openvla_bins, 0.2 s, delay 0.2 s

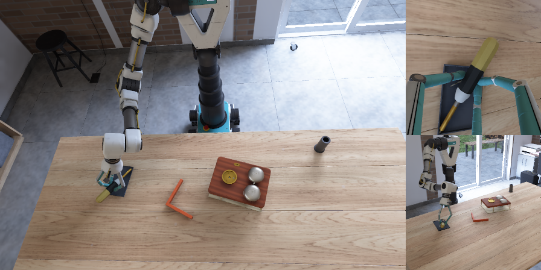R -414 232 1067, -29 68 67, -83 -53 18, 19, tips 0 -23 198, 4 12 195, -4 12 195. Base. Camera 1808, -9 -49 -86

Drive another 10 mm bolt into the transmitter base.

129 128 128 137 118 138 28 128 128 128 128 128 128 128 128 128 128 128 128
